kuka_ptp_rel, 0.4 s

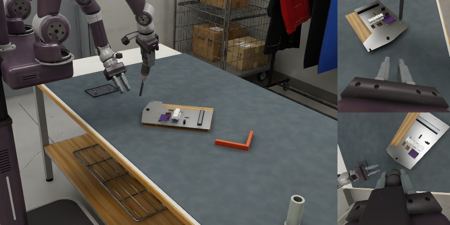R joints 6 6 51 89 43 26 -42, 462 -163 279, 25 27 -93, 2 -96 -27, 37. L joints -1 56 48 64 87 45 6, 455 24 82, 10 -71 -70, -99 0 -14, 24. Torso joints 815. Base. Camera -422 -1491 845, 54 71 -45, 81 -59 2

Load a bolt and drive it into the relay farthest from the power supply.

R: PTP_REL {A1 -1.10, A2 2.61, A3 -12.67, A4 10.47, A5 -36.09, A6 -8.37, A7 40.75}
R: GRIP(26.7)
L: PTP_REL {A1 -2.06, A2 0.03, A3 -1.25, A4 -5.31, A5 -8.13, A6 -6.34, A7 -12.94}
